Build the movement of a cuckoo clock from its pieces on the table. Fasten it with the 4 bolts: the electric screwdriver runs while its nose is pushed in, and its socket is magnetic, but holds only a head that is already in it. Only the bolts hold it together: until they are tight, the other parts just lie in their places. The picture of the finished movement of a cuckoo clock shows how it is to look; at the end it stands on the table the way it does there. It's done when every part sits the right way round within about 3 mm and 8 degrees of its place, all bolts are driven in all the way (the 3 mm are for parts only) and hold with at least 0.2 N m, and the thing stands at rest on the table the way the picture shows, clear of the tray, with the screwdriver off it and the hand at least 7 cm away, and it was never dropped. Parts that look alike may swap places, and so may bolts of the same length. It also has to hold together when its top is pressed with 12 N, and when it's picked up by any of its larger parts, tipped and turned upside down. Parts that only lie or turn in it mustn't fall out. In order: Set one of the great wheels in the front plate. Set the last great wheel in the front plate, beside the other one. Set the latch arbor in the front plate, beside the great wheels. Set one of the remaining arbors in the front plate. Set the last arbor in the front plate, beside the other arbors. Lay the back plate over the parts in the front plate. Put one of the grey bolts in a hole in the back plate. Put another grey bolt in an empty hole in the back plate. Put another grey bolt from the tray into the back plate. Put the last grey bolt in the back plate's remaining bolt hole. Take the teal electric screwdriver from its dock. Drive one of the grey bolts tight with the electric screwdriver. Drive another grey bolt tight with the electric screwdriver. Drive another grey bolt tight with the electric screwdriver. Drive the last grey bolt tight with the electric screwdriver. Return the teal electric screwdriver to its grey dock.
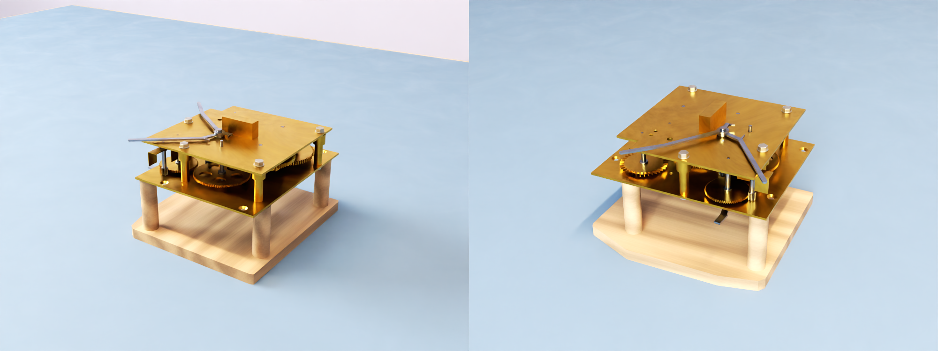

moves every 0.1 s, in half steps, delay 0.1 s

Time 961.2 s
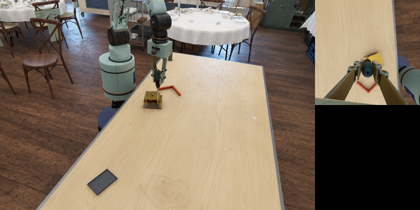C536 R504659533498600499418499557035e463488602

R498510501
hold
R501510502
R501510502
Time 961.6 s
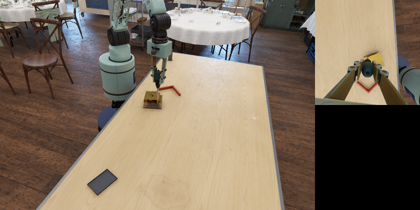C536 R504659533499600499417499557035e463488602

hold
hold
hold
hold
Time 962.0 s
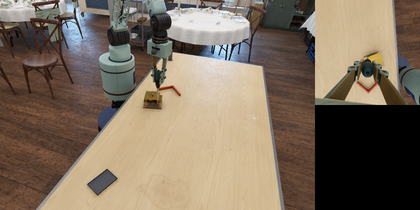C536 R504659533499600499418499557035e463488602

hold
hold
hold
R500506500
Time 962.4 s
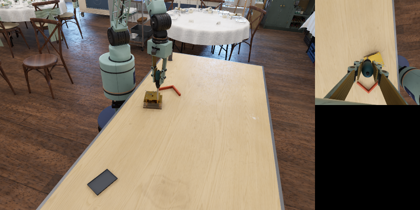C536 R504659533499600499418499557035e463488602

R500468500
R498426501
R487430503
R474466501
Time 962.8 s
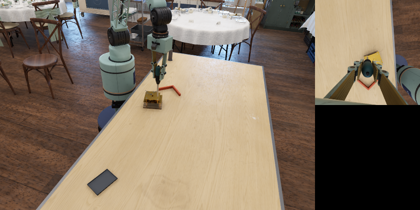C536 R503648534499600499418499557035e459484609

R456500498
R440510500
R439512502
R443514503
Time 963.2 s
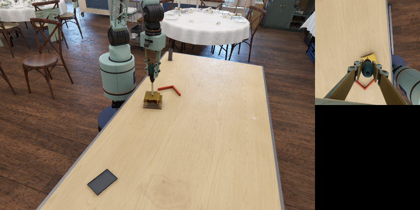C536 R492649534500600500418500557035e453483609

R454514502
R470516502
R486510502
R496502501
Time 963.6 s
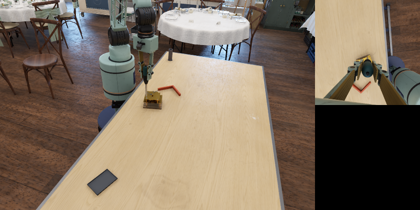C536 R485653534499600500418499557035e451483608

hold
hold
hold
hold
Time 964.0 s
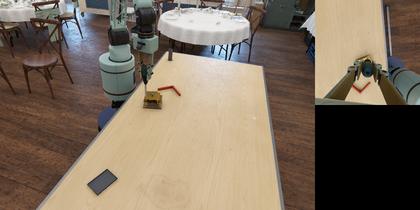C536 R485653534499600500418499557035e451483608

hold
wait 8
R501500502
R504508507
R509516514
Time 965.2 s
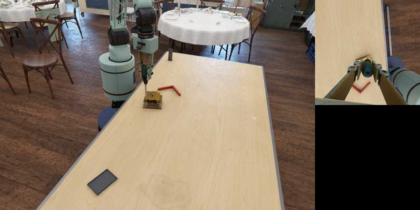C536 R485653535499600500418499557035e452483608

R509514514
hold
hold
hold
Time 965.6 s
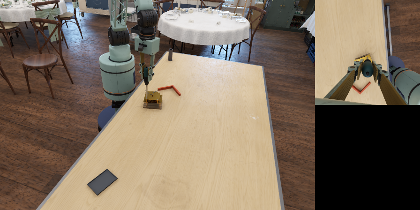C536 R486655537499600500418499557035e453484608

hold
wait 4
R500500500
R500502500
R500506500
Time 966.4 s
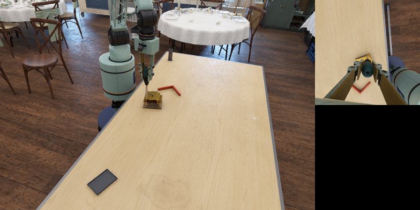C536 R486656536499600500418499557035e453484607

hold
R500504500
R500504500
R500506500
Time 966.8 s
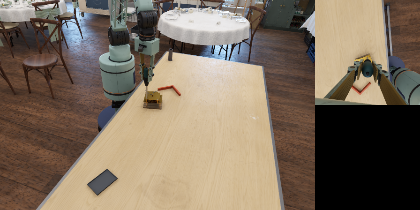C536 R486657536499600500418499557035e453484607

hold
R501504502
R501506502
R501508502
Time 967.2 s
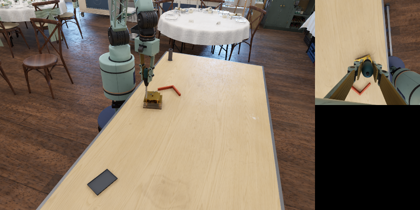C536 R486657536498600499418499557035e454484607

hold
R500506500
hold
R501508502
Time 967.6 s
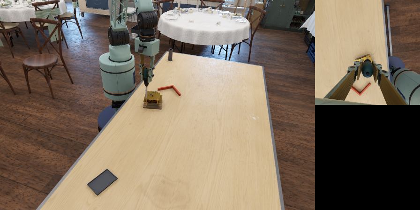C536 R486658536498600499418499557035e454484606

hold
hold
R500508500
hold
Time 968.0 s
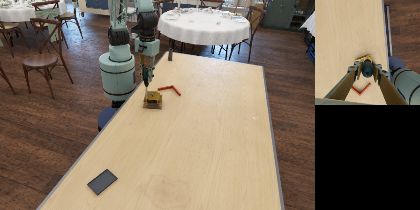C536 R486658536498600499418499557035e454484606

hold
hold
R501508502
hold
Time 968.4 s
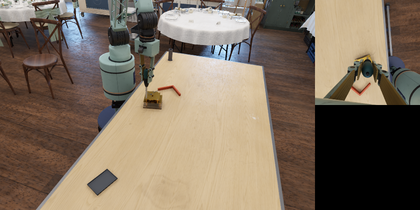C536 R486658536498600499418499557035e454485606

hold
hold
R501508502
hold
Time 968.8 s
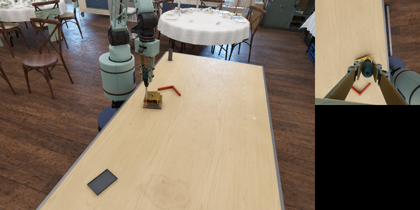C536 R486658536498600499418499557035e454485606

hold
hold
R500508503
hold
